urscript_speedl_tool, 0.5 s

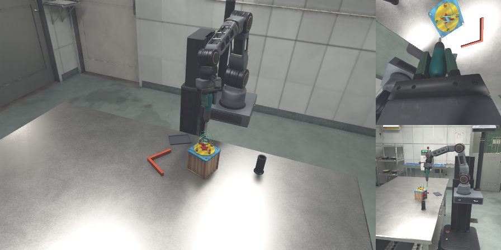R 118 551 1047, 9 98 -19, -89 -1 -46, 30. Base. Camera 872, 3 54 84, 100 -5 0

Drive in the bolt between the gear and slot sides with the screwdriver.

speedl(in_tool([0.000, 0.000, 0.000, 0.00, 0.00, 0.00]), a=5)
rq_move(255)
set_base([0.000, 0.000, 0.000])
